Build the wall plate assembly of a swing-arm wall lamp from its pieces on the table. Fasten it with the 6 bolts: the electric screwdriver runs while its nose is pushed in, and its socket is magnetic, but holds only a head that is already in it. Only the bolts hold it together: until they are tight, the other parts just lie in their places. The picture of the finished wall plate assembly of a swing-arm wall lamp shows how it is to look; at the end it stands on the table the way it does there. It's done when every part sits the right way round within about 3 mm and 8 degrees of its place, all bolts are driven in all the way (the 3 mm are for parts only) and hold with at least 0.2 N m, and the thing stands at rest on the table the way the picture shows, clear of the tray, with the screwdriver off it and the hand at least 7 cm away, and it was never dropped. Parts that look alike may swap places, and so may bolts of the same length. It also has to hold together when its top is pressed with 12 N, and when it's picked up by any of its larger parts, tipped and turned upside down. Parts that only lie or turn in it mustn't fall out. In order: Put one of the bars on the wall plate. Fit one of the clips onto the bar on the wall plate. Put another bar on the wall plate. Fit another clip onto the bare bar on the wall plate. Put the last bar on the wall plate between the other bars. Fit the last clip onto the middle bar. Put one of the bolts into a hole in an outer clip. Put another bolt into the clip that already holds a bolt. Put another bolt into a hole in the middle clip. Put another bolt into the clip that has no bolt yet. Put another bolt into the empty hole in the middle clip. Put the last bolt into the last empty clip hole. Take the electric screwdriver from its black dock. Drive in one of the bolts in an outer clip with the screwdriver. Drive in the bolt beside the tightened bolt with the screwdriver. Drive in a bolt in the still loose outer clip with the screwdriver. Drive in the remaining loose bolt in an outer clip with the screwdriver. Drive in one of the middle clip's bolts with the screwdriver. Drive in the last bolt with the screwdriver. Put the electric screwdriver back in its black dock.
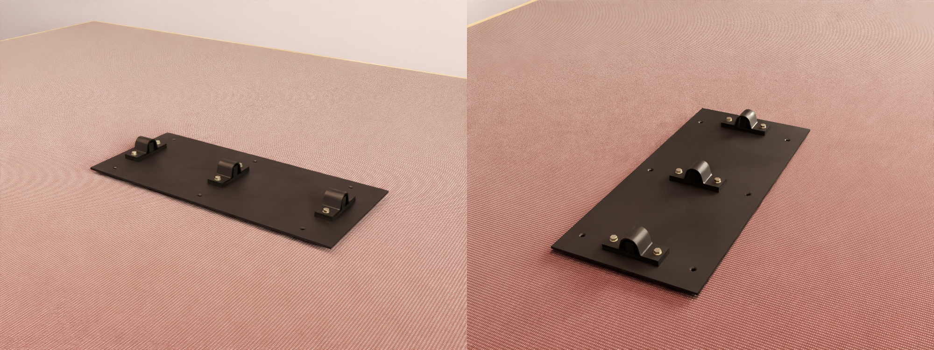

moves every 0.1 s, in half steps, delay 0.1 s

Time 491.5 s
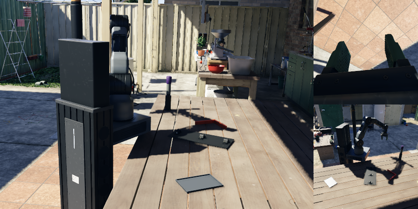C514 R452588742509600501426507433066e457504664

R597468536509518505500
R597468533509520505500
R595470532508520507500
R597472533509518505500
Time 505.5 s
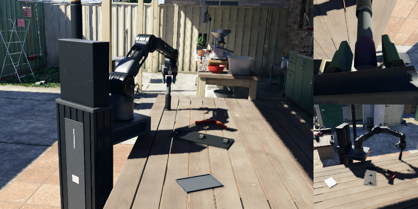C514 R526597769498598521401501483056e490528686

hold
R501500498500500500460
R500500500500500500460
R500500500500500500460
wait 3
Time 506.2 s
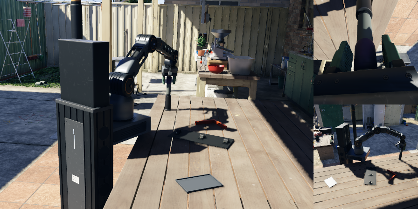C514 R526597769498598521401501483056e490528686

hold
R500500500500500500460
R500500500500500500460
R500500500500500500465
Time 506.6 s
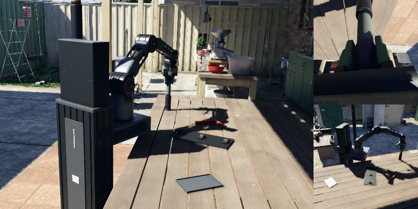C514 R526597769497598521401501483034e490528686

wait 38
R500498500
R500492500
R500482500
R500466500
R501452498
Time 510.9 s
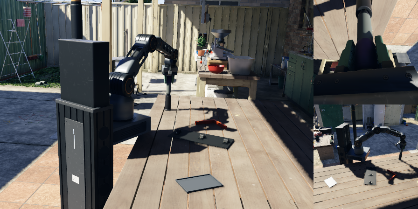C514 R526595769497598521401501483034e490528686

R501448498
R499448497
R499448497
R499446497
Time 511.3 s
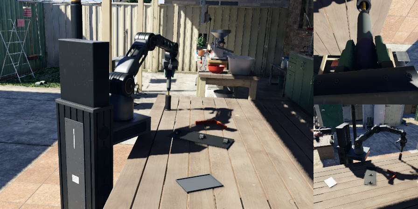C514 R526585769498598521401501483034e489526684

R500446500
R501446498
R504444489500504500500
R513440473500510500500
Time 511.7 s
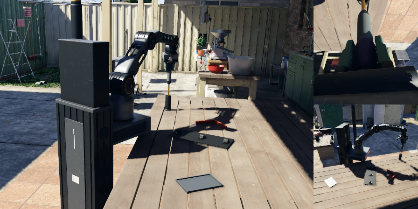C514 R526574769498598521401501483034e489524683

R529450443500516500500
R538464415500518500500
R541478401500520500500
R539486400500520500500
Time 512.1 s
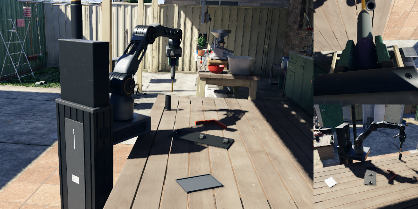C514 R532565755500598522400501495034e488516675

R542494400500518500500
R546494397500518500500
R546496397498518499500
R544498401498516499500
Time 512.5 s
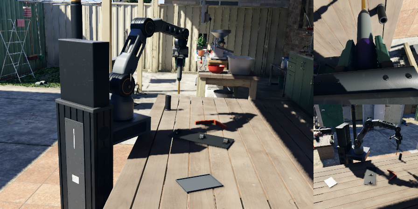C514 R542563734503597522400501509034e486507661

R544500401497516501500
R545502399500516500500
R546506397500516500500
R546508397498516499500
